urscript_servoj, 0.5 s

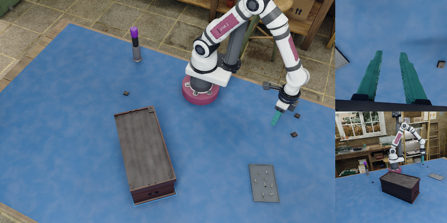R joints -75 25 116 -13 44 -12, 95 344 108, 2 1 -100, -97 23 -1, 30. Camera 835 221 1068, -51 -24 -82, -42 91 0
servoj([-1.3139, 0.4334, 2.0274, -0.2212, 0.7657, -0.2113])
rq_move(159)

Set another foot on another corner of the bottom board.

servoj([-1.5632, 0.6672, 1.7616, -0.2125, 0.8257, -0.0357])
